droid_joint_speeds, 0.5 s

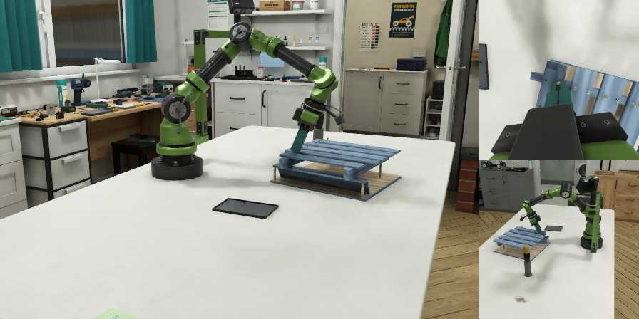R joints -41 41 -43 90 -8 98 130, 383 76 109, -36 -9 -93, -23 97 -1, 6. Camera 847 -1303 430, -42 88 -24, 90 43 0

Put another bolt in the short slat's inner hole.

[0.02, 0.01, 0.00, -0.01, 0.00, 0.00, -0.01, 1.00]
